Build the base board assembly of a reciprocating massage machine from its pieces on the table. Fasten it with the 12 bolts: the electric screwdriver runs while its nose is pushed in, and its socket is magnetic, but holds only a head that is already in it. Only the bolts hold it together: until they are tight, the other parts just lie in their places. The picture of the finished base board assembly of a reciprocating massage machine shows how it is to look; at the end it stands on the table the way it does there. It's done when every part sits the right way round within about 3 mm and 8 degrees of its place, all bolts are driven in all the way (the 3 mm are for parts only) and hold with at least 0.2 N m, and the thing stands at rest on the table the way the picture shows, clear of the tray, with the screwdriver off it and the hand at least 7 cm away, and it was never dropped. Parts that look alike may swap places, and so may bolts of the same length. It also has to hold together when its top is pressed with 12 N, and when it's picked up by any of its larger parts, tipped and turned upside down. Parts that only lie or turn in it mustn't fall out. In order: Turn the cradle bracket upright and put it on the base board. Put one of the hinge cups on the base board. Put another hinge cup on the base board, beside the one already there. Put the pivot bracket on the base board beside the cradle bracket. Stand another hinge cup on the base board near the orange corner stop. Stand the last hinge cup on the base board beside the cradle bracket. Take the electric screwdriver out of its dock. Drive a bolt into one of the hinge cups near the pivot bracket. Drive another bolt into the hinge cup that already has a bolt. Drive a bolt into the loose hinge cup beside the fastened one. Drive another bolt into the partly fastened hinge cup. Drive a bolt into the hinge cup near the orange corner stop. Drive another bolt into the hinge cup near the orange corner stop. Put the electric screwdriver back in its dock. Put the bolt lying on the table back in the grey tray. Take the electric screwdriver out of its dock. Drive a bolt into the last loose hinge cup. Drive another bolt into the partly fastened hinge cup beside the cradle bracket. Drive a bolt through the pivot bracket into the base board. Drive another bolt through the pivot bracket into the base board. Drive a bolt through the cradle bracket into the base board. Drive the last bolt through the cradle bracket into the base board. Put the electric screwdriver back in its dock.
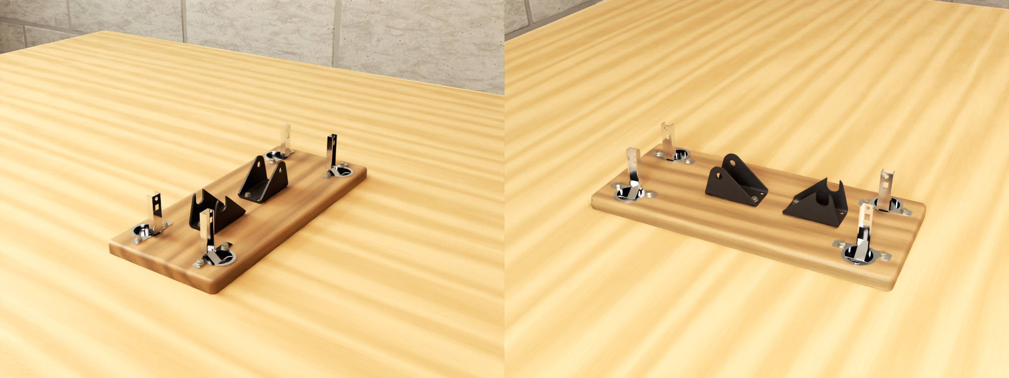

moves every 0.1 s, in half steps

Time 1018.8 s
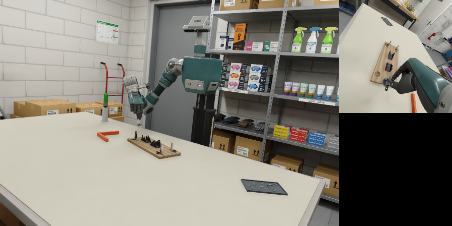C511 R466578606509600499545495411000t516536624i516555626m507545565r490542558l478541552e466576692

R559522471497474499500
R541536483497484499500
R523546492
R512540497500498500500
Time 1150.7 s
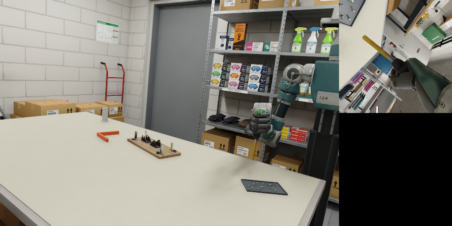C511 R576552478412506453547513413000t535564603i520538568m506537568r491533564l478531562e641583583

Ri502509488r500510485 B500533500
Rm499506489 B500528500
B500522500
B500516500
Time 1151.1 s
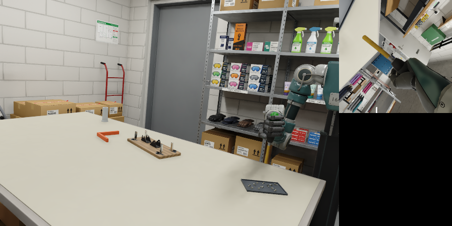C511 R585552471412506453547513413000t535564603i520538568m505537568r491533564l478531562e651583576

B500510500
Rm500506489 B500505500
hold
hold
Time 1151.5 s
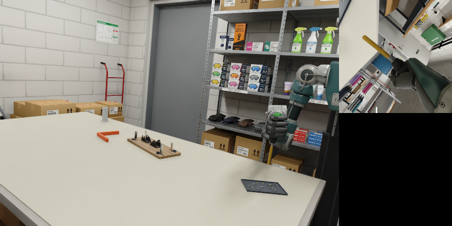C511 R586552470412506453547513413000t535564603i520538568m505537568r491533564l478531562e653583574

hold
hold
Ri501509489
hold
Rr499509485
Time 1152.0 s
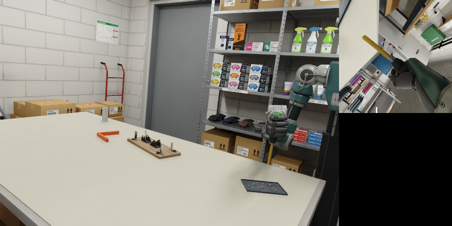C511 R586552470412506453548513413000t535564603i520538568m505537568r491533564l478531562e653583574

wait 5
Rl499509488
hold
hold
hold
R500500500
R496506502
R494518502499502498500l500509488
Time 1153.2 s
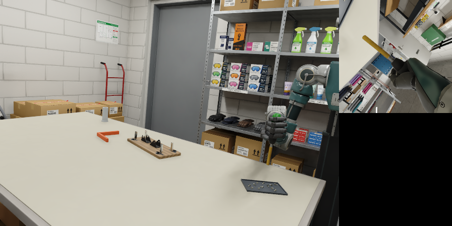C511 R585553470412506453547513413000t535564603i520538568m505537568r491533564l478530562e653583574

R497530503
R503538501
R504540500
R503544501m501506489
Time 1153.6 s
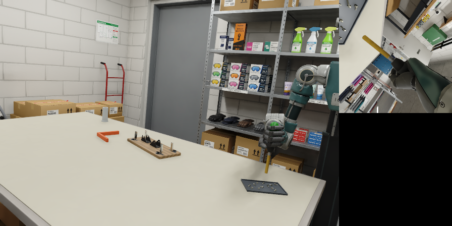C511 R585562471412506454547513413000t535564603i520538568m505537568r491533564l478530561e655583578

R503544501e511500515
R503542501
R503536501i501509489
R503524501m500506489l500509488
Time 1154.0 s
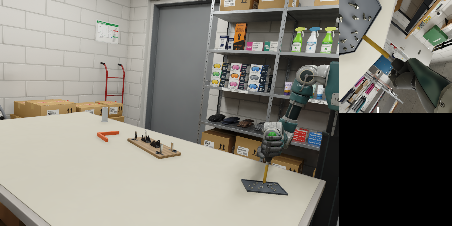C511 R585570471412506454547513413000t535564603i520538568m506537568r491533564l478530561e656583581

R504514500
R504506500
hold
hold
hold
Rm499506489l501509488
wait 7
Rl500509489
hold
Rm500506490r499510486
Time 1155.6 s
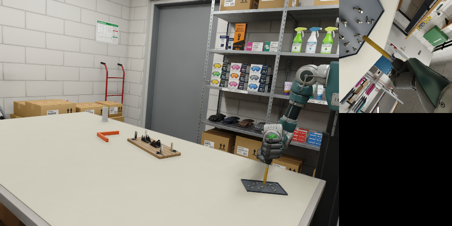C511 R585572471412506453547513413000t535564603i520538568m505537568r491533564l479531562e657582582

hold
hold
hold
hold
Ri501509488
Rm501506489
hold
Rr499509485
hold
hold
Rm500506489
Rl499509488
hold
hold
hold
hold
hold
Rm499506489
hold
Rl500509488
hold
hold
hold
hold
Rm500506489l501509488
hold
Rl500509488
hold
hold
hold
hold
Rm501506489
hold
hold
hold
hold
Rr500509485
Rm500506489
hold
hold
hold
Rr499509484
hold
Ri502509488m499506489
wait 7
Rm500506490
Ri501509489
hold
hold
hold
Rr500510485l501509489
hold
hold
hold
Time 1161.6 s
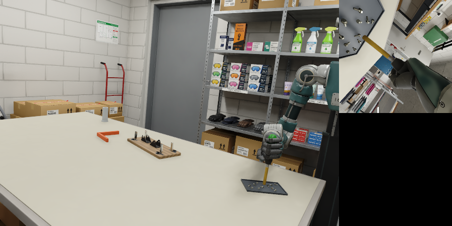C511 R585572471412506453547513413000t535564603i520538568m506537568r491533564l478530561e657582582

Rm501506489l500509489
Rr499509485
hold
hold
hold
Rm500506490
hold
hold
hold
hold
Rm499506489
hold
Rl499509489
Ri501509488
hold
hold
hold
Rl500509489
hold
Rm500506490
hold
hold
Rl500509488
hold
hold
hold
hold
hold
Rm501506490
Ri501509489
hold
hold
Rl501509488
Rr499510486
Rm500506490
hold
hold
Rl500509489
Rm499506489
hold
Rr499509485
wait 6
Rm500506489
hold
Rl499509488
Rl500509488
hold
Rm501506490
hold
hold
hold
hold
hold
Rm500506489
hold
hold
Rl500509489
Ri502509488
hold
Rm499506489
hold
hold
R501500502i501509488
R499502503499500498500
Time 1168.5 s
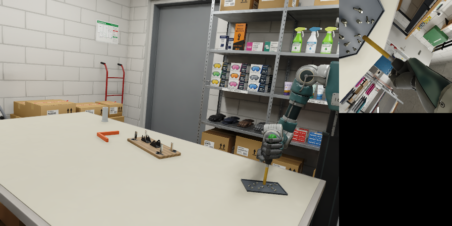C511 R585573471412506453547513413000t535564603i520538568m505537568r491533564l478531562e656582582

R497506503497502499500
R499508503
R500508500
R500506500m500506489
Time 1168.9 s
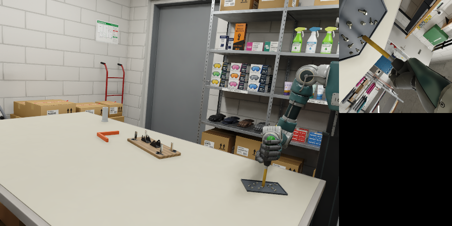C511 R584575471411506454546511412000t535564603i520538568m505537568r491533564l478531562e656582583

hold
R503500501r500509484
hold
hold
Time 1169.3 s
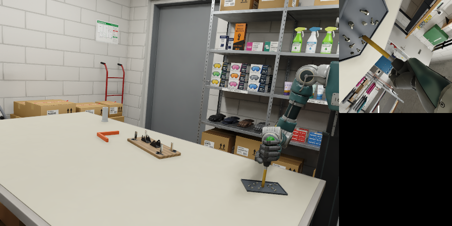C511 R584575471411506454546511412000t535564603i520538568m505537568r491533564l478531562e656582583

hold
Rm501506490
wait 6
Rm500506489r499509485
hold
hold
hold
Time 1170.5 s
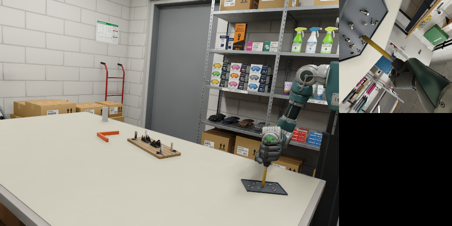C511 R584575471411506454546511412000t535564603i520538568m506537568r491533564l478531562e656582583

R502502504m499506489
R499502509
R494502518500502500500
R490502522
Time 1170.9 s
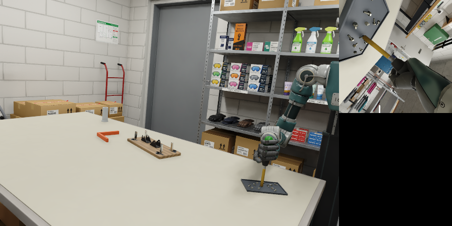C511 R583575474411507455546511412000t535564603i520538568m505537568r491533564l478531562e656582584

R486502523501504502500
R483500522501504502500
R483500520501504502500
R482500519499504503500m500506490
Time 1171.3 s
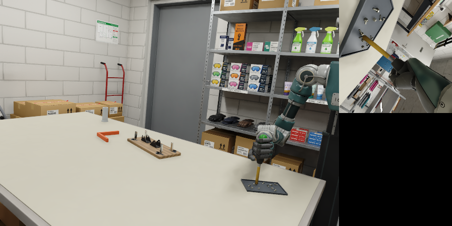C511 R579575478410507458543511410000t535564603i520538568m505537568r491533564l478531562e655581587

R481500517499504503500
R478500516501504502500e496498506
R478500514501504502500
R476500510501504502500
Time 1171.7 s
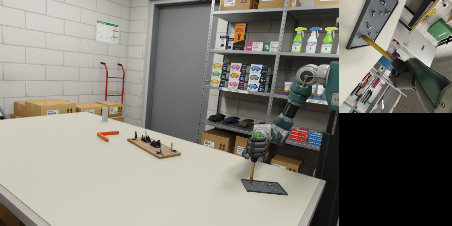C511 R574575481409507460540510409000t535564603i520538568m505537568r491533564l478531562e654581588

R476500510500504504500
R478500509m501506489
R484500509501502502500
R490502507
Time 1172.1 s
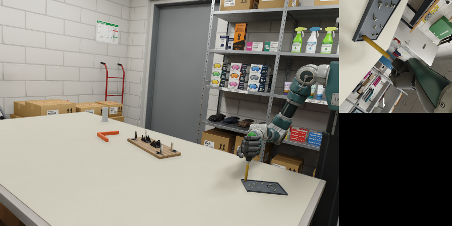C511 R569575483408507462539510408000t535564603i520538568m506537568r491533564l478531562e651580589

R493500505
R496500506
R498498505
hold
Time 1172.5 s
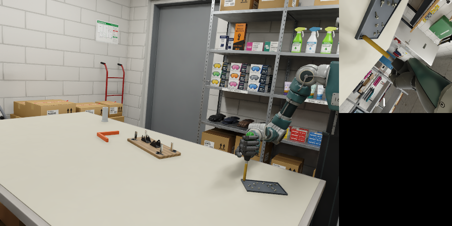C511 R568575484408507462538510408000t535564603i520538568m506537568r491533564l478531562e650579590

R502494499i501509489m500506490
R502490499
R504480494504498505500l499509488
R507472486511494506500
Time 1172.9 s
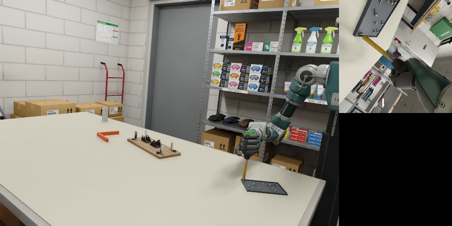C511 R568573483408506461539514409000t535564603i520538568m506537568r491533564l478530561e649579589

R514476472521490508500m499506490
R518484460530486509500
R520498450536482509500e451492466
R522512445541480509500
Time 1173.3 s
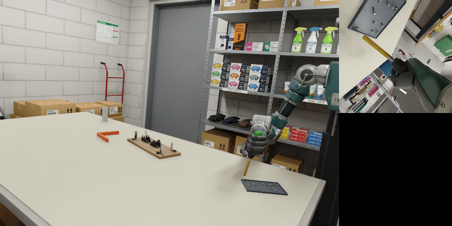C511 R572572474412510453547537420000t535564603i520538568m505537568r491533564l478530561e641578584

R523522447544480507500
R522526449544482507500l500509489
R522532454545482505500
R522536456545484503500
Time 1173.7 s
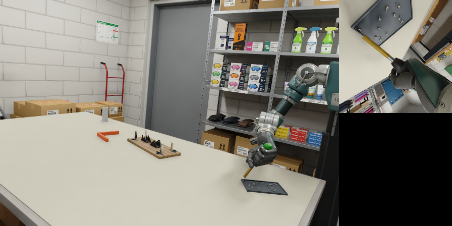C511 R576579462418522447553563444000t535564603i520538568m505537568r491533564l478530561e630574574

R521540458546484500500m500506490e466482436
R520544461546484500500
R520546465546486500500r499510486
R518548471546488500500
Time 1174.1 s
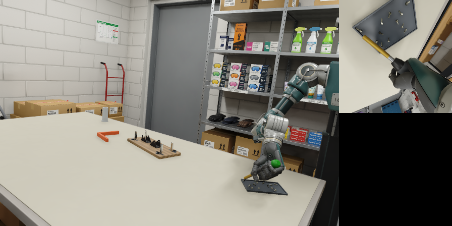C511 R580589455423537448556577470000t535564603i520538568m505537568r491532563l478531561e624570560

R515546479540490498500l501509488
R511544485533494497500m501506489
R509532492523496497500i501508488r499510487
R507518497513498499500
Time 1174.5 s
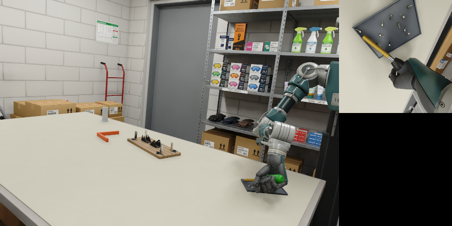C511 R582599451426550455558581494000t535564603i520538568m506537568r491532563l479531561e622567549

R504506500l499511487
R502500499502500499500m500506489
R502498499
Rr499511488
R504498500
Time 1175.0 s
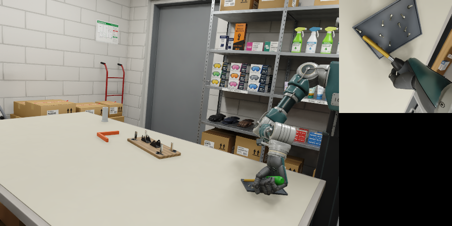C511 R582600451426550456558581495000t535564603i520538568m506537568r491532564l478531561e622567548

Rl499511488
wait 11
Rm499506489
Ri501508487r499511488
Rl499511487
hold
hold
Rm500506488
hold
hold
hold
Rm501506488
hold
hold
Ri502508488
hold
hold
hold
hold
hold
Rm500506489
hold
hold
hold
hold
Ri501508487
Rm499506488
Rr499511489
hold
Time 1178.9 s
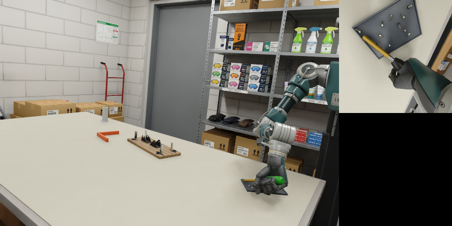C511 R582600451426550455558581495000t535564603i520538568m505537568r491533565l478531561e622567548

hold
hold
Rm500506489r499510487
hold
hold
Rr499509487
Rr499509486
Ri501509488
hold
Rm501506489
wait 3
Rr499509486
Rm500506489
hold
Rr499509485
hold
hold
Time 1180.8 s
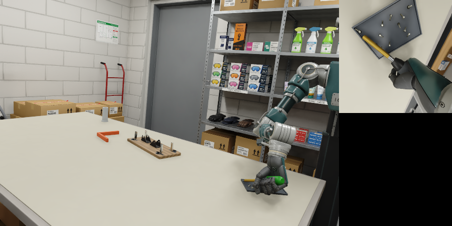C511 R582600451426550455558581495000t535564603i520538568m506537568r491532564l478531561e622567548

hold
hold
hold
Rr499510487
hold
hold
hold
Rr499511488
Rm499506489
hold
hold
Rm500506489
hold
Rl499511488
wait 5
Rr500511488
Rm501506489
hold
hold
hold
Rm500506489r499511489
hold
hold
Rr498510488
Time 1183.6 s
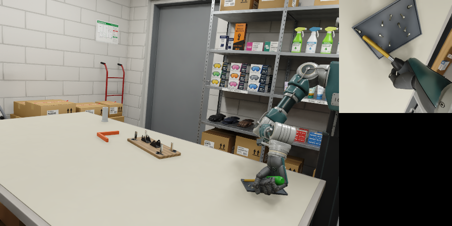C511 R582600451426550455558581495000t535564603i520538568m506537568r491533564l478531561e622567548

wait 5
Rr499510487
hold
Rr499509486
hold
hold
hold
Rm499506489l499511487
hold
hold
Rm500506489
Rr500510488
hold
hold
hold
Ri502508488
hold
hold
Rr499510488
Rm501506489
hold
hold
hold
Ri501508488m500506489
hold
Rr498511488
hold
hold
Rr499511489
hold
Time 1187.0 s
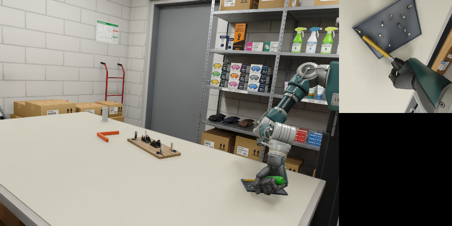C511 R582600451426550455558581495000t535564603i520538568m506537568r491532564l478531561e622567548

hold
hold
hold
hold
hold
hold
Ri501508488m499506489
hold
hold
hold
Rm500506489
hold
hold
hold
hold
Rm501506489
hold
hold
hold
hold
hold
hold
Rr499510488
hold
hold
Rm500506489
hold
hold
hold
hold
hold
hold
hold
Rm499506488
hold
hold
hold
hold
Rm500506488
hold
hold
hold
Rm501506488
hold
hold
hold
hold
hold
hold
hold
hold
hold
Rm500506489
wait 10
Rm499506488
hold
hold
hold
hold
Rm500506488
hold
hold
hold
Rm501506488
Rl500511487
hold
hold
hold
Rl499511487
hold
hold
hold
hold
Rm500506489
hold
hold
hold
Ri501508487
hold
hold
hold
hold
Rm499506488
hold
Rl498511487
hold
hold
Rm500506488
Rl499511487
hold
hold
Rm501506488
hold
Rl500511487
hold
hold
hold
hold
hold
hold
hold
Rm500506489l499511487
Rr500511489
hold
hold
hold
Rr499511489
Ri502508488
hold
R503496501
R503492501r498510488
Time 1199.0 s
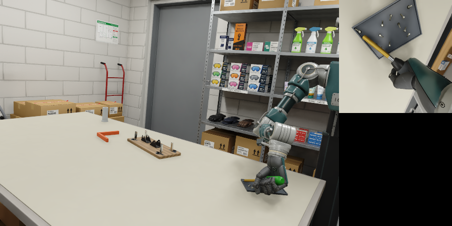C511 R582600451426550455558581495000t535564603i520538568m506537568r491533564l478531561e622567548

R503482501497500499500i501508488
R502468504493502499500
R499458509487504499500
R497450514477506501500m499506489e505512533
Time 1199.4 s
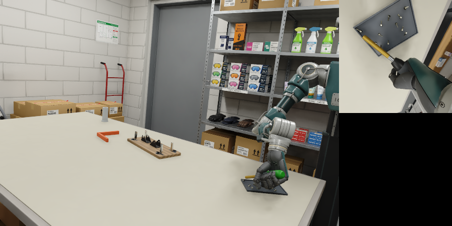C511 R582594452425548454558581490000t535564603i520538568m506537568r491532564l478531561e621567551

R493446518467508503500
R491446525462512503500
R489448531460514502500
R488452533457514501500
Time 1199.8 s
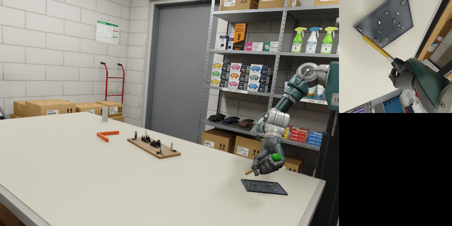C511 R579582457421533449555575463000t535564603i520538568m505537568r491532564l478531561e624571562

R486456539457516501500
R487458540458518498500m500506488
R486462543458518498500e547522550
R485466546457518496500
